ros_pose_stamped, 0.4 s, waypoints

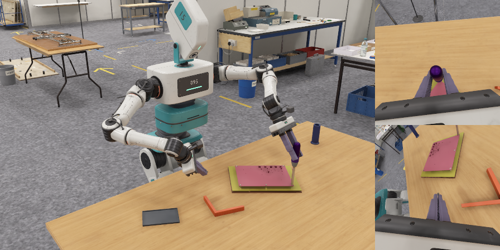R 455 -206 104, -10 68 -73, 73 -45 -52, 2. L 710 110 177, 58 5 -82, 9 -100 0, 32. Base. Camera 1537 -1153 925, -72 58 -38, 63 78 -2
right_pose: {position: {x: 0.4549, y: -0.2064, z: 0.1041}, orientation: {x: -0.844, y: -0.388, z: -0.106, w: 0.355}}
right_gripper: {position: 0.0017}
left_pose: {position: {x: 0.7096, y: 0.1099, z: 0.1772}, orientation: {x: -0.952, y: -0.043, z: -0.303, w: 0.014}}
left_gripper: {position: 0.0316}
base: {forward: 0.0000, left: 0.0000, turn_left: 0.000}

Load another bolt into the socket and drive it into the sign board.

right_pose: {position: {x: 0.4461, y: -0.1491, z: 0.1205}, orientation: {x: -0.723, y: -0.515, z: -0.228, w: 0.400}}
right_gripper: {position: 0.0000}
left_pose: {position: {x: 0.7111, y: 0.1100, z: 0.1719}, orientation: {x: -0.950, y: -0.044, z: -0.308, w: 0.012}}
left_gripper: {position: 0.0003}
base: {forward: -0.0003, left: -0.0001, turn_left: 0.000}
